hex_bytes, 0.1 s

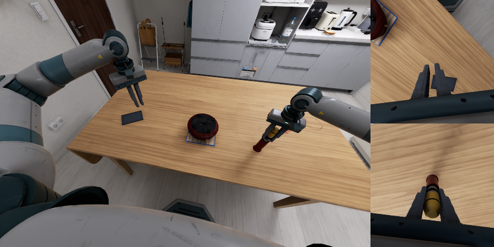R 436 553 351, 0 100 1, -85 0 53, 29. L -228 414 461, 0 100 0, -79 0 -62, 13. Base. Camera 1442, 0 78 63, 100 0 0

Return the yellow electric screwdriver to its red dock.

80580380F8008008008F17FC802802800800800E4F800800800
